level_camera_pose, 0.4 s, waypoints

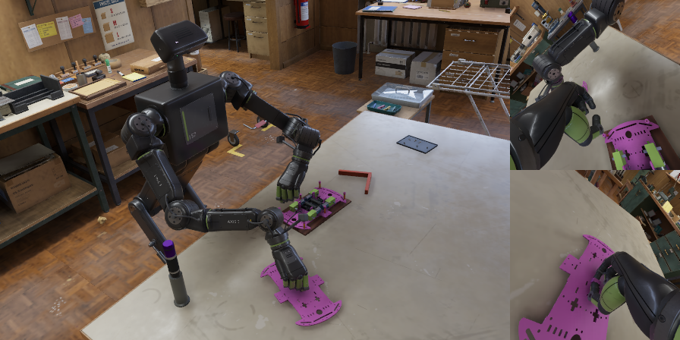R 35 987 942, 0 100 0, 47 0 -88, 0, tips 18 38 106, 19 57 108, 6 45 63, -11 43 55, -22 42 51. L 33 867 1218, 0 100 0, 64 0 77, 5, tips 18 -33 107, 18 -61 108, 6 -44 74, -10 -40 66, -21 -39 59. Base. Camera 1759, -5 52 85, 100 9 0
R509747485500600500547500412000t500500500i500500500m500500500r500500500l500500500 L508717555500600500564500577005t500500500i500500500m500500500r500500500l500500500 B500500500

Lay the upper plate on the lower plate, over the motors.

R511723490502600501577499436000t501506497i501494497 L525715582500600500528500596004i501500500
